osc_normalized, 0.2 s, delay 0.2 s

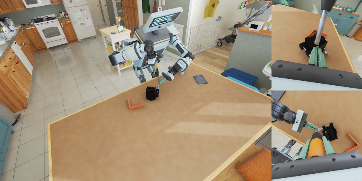R 486 -254 1053, 1 26 -97, 63 -75 -20, 36. L 481 -204 889, 0 -93 -37, -100 1 0, 3. Base. Camera 1274 -815 1617, -71 32 -63, 48 87 -11

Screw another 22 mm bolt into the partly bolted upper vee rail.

[-0.009, -0.005, -0.032, 0.000, 0.000, 0.000, 1.00, 0.000, 0.000, 0.000, 0.000, 0.000, 0.000, 1.00, 0.000, 0.000, 0.000]
